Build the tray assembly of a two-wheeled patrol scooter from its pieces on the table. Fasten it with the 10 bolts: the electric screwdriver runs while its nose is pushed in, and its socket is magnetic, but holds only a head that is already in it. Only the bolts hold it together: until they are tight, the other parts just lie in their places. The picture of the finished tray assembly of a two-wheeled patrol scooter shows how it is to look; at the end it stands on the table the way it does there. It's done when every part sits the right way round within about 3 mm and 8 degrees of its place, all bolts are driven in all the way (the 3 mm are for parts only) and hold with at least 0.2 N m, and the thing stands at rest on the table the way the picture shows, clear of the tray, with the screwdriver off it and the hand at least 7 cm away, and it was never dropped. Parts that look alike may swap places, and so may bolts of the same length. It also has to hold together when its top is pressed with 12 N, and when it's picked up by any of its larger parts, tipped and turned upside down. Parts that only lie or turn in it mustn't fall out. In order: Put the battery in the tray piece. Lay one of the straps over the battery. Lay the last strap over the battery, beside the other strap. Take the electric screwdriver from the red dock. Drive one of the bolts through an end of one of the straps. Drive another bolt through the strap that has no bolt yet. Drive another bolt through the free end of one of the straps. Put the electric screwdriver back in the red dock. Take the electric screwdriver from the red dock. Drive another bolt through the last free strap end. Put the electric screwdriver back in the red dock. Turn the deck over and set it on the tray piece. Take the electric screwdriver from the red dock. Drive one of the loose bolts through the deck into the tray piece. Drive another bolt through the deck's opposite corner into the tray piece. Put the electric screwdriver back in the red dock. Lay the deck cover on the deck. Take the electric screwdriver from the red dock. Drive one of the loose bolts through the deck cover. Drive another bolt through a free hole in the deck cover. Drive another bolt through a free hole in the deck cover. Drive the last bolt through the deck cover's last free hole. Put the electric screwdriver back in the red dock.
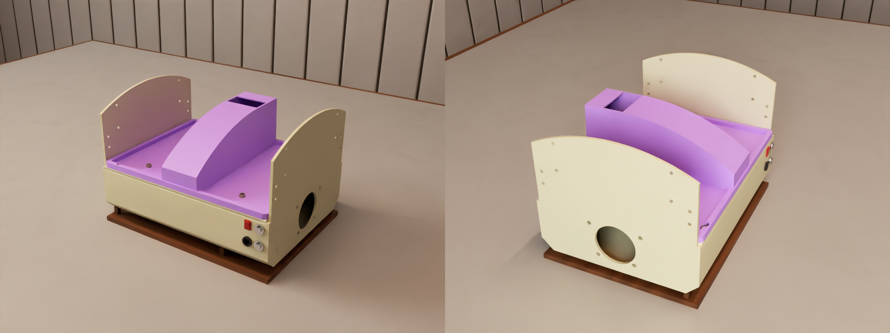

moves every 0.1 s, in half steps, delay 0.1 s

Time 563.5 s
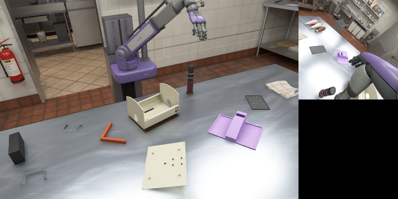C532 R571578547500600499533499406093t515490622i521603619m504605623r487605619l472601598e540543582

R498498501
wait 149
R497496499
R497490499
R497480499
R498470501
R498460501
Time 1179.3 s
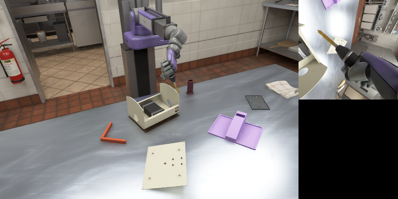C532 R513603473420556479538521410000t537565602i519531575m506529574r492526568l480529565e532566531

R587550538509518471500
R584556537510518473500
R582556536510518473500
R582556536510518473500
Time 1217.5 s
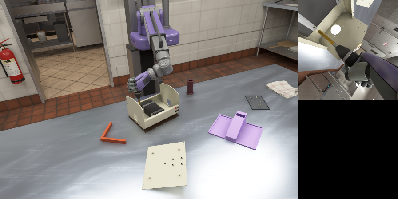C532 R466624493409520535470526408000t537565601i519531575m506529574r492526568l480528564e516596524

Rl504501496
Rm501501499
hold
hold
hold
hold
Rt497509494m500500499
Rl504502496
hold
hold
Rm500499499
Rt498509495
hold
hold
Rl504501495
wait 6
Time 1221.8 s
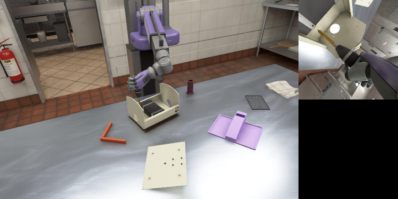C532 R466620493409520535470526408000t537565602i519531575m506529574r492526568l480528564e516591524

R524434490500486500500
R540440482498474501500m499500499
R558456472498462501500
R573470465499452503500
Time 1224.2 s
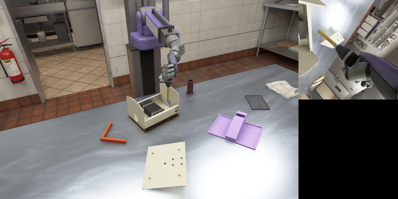C532 R507603472413515452550524417000t537565602i519531575m506529574r492526568l480529564e529580543

B456493500
R497496505501498497500t497510493 B450492500
B452492501
B460494501
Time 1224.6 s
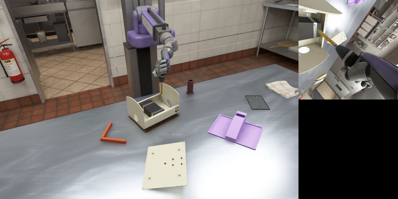C532 R497602490414515452550524417000t537565602i519531575m506529574r492526568l480529564e519580561

B473496500
hold
Rl504500495
hold
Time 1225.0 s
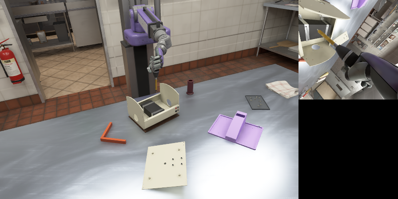C532 R493602498414516452551524417000t537565602i519531575m506529574r492526568l480529564e516580567

hold
Rt497509494
hold
Rr500502487l504501496
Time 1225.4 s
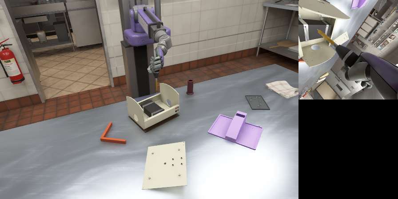C532 R493603498414516452551524417000t537566601i519531575m506529574r492526568l480528564e516580567

hold
Rt497509495
Rm499501499
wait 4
Rm501500499
hold
R498506501l504502496
R498520501m500499499
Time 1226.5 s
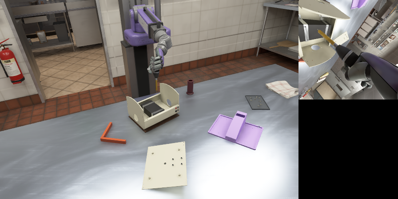C532 R493603498414516452551524417000t537565602i519531575m506529574r492526568l480528564e516580567

R498540501500502500500
R498558501
R498566501
R499568503
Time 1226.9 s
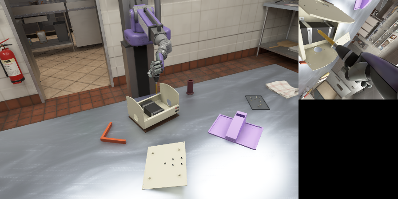C532 R493612497413515453550524417000t537565602i519531575m505529574r492526568l480529565e516589566

R499556503
R499540503
R499520503l504501495
R499508503
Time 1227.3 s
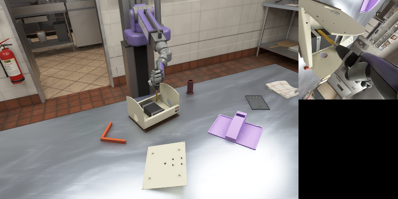C532 R493622498413515453550524417000t537565602i519531575m505529574r492526568l480529565e516597566

hold
hold
hold
hold
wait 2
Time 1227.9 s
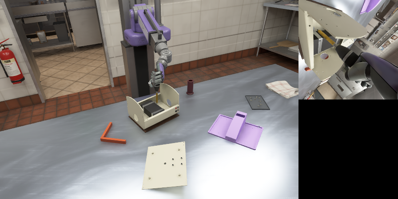C532 R493623498413515452550525417000t537565602i519531575m505529574r492526568l480529564e516597566

hold
Rm501500499
hold
Ri501499477
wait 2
Rm500500499
hold
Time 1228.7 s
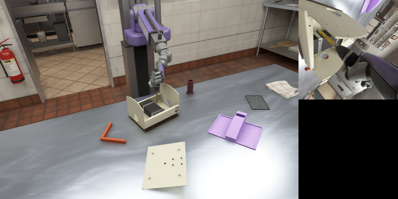C532 R493623498413515452550525417000t537565602i519531575m506529574r492526568l480529564e516597566

Rm499500499l504500495
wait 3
Ri500499477
hold
Rm500501499
Rl504501496
hold
hold
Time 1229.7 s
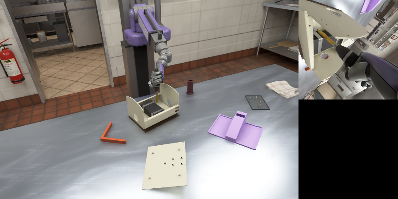C532 R493623498413515452550525417000t537565602i519531575m505529574r492526568l480528564e516597566

hold
hold
Rm501500499
hold
Rm501499499
Rm500499499l504502496
hold
hold
hold
Rl504501495
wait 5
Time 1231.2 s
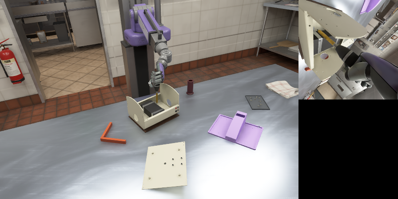C532 R493623498413515452550525417000t537565602i519531575m506529574r492526568l480529564e516597566

hold
hold
hold
Rm499500499
hold
hold
hold
hold
hold
Rm501500499
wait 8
Rt497509495l504500495
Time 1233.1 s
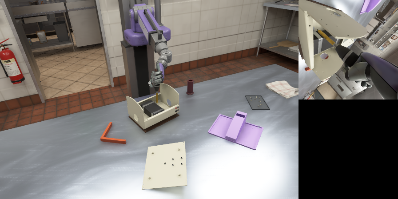C532 R493623498413515452550525417000t537565603i519531575m506529574r492526568l480528564e516597566

hold
hold
Rr499501487
Rt497509494
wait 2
Rl504501496
R498500501r500502487
R496502499m500501500
R494504500
R494504500
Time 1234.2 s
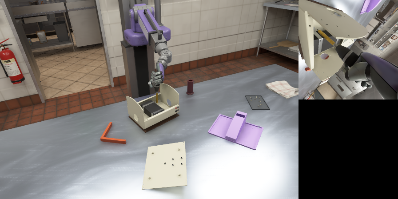C532 R493624497413515452550525417000t537565602i519531575m506529574r491526568l480528564e516598566

R493506498t497509494
R491506499
R491506499l504502496
R492506501m500500499
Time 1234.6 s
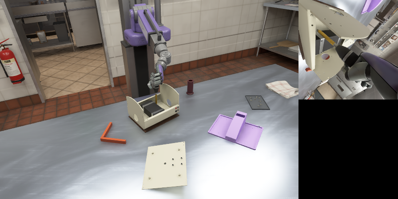C532 R492625497413515452550525417000t537565602i519531575m506529574r491526568l480528564e515599565

R494508500
R496508499i501499477m499499499r500502487
R496506499l504501495
R496506501
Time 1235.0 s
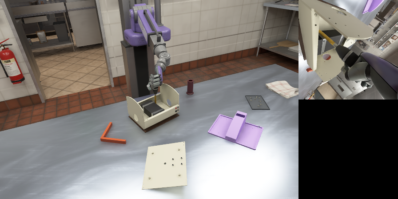C532 R491627496413515452550525417000t537565602i519531575m505529574r492526568l480529565e514601565

R499506503
R501506502m501500499
R501506502
R499498503
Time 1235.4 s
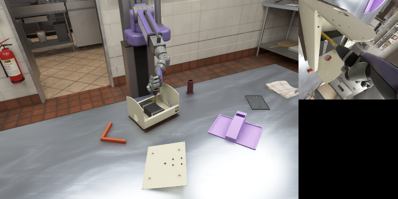C532 R491629497413515452550525417000t537565602i519531575m505529574r492526568l480529564e514602565

R498496501
hold
hold
Ri500499477
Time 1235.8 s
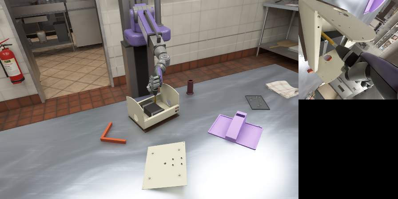C532 R491629496413515452550525417000t537565602i519531575m506529574r492526568l480529564e514602565

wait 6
R496498501
hold
R496500501
R498500501
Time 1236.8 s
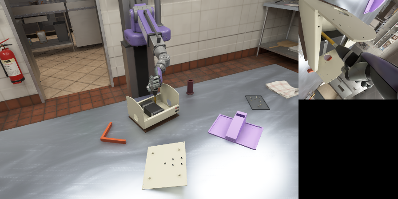C532 R490629496413515452550525417000t537565602i519531575m506529574r492526568l480529564e514602565

R500500500
R501498497
R502498499
hold
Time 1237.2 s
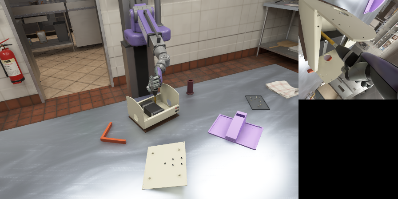C532 R491629496413516453550525417000t537565602i519531575m506529574r492526568l480529564e514602564

R501498504
Rm500500498
R499498504
R499500504
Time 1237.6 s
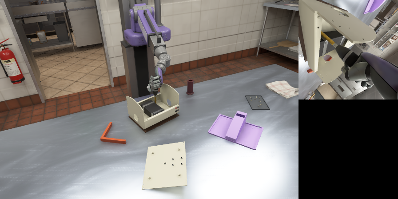C532 R491629496413515452550525417000t537565602i519531575m506529574r492526568l480529564e514602565

R497500505
hold
R495498504
R494498502
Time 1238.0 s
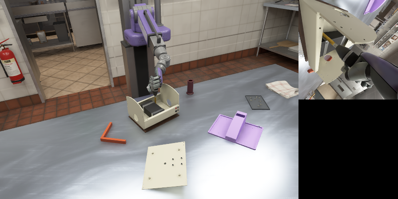C532 R491630497413515452550525417000t537565602i519531575m506529574r492526568l480529564e514603565

R496498499m500500499
R497500499
R499502498
R502500499l504500496
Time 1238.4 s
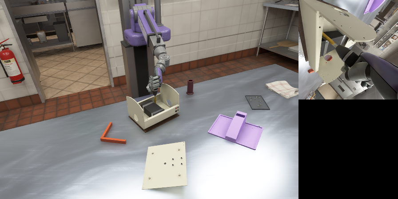C532 R490629497413516453550524417000t537565602i519531575m506529574r492526568l480529564e514602565

hold
hold
R500500500
hold
hold
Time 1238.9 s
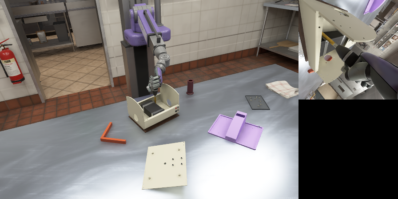C532 R490629497413516453550525417000t537565602i519531575m506529574r492526568l480528564e514602565

hold
Rl504501496
hold
hold
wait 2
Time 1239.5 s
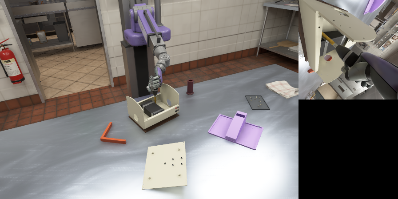C532 R490629497413516453550525417000t537565602i519531575m506529574r492526568l480528564e514602565

hold
R500498500i501499477l504502495
R501498496
R500500494m499500500
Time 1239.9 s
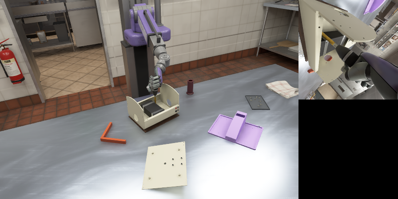C532 R490629496413516453550525417000t537565602i519531575m506529574r492526568l480529564e514602564

R501498497
R503498503
Rm500500499
R500498506
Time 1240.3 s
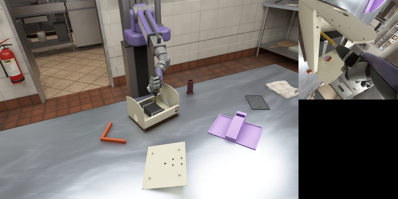C532 R491630496413515452550525417000t537565602i519531575m505529574r492526568l480529564e514603564

R498498507m501500499
R498498507
R496500506
R493500504i500499477
